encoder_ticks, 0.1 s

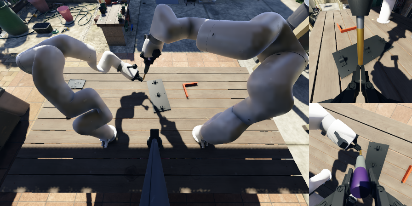R joints 38 -2 3 110 10 58 14, 440 35 315, 9 27 -96, 39 -89 -21, 34. L joints -32 28 39 122 46 63 -136, 466 116 111, -30 -82 -50, -94 34 0, 2. Camera -97 0 788, 46 0 -89, 0 -100 0
2476,2023,2083,3296,2160,2712,2209,34,1686,2367,2488,3440,2577,2770,502,2

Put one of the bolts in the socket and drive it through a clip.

2476,2022,2083,3296,2161,2712,2208,0,1686,2365,2489,3439,2577,2772,503,0
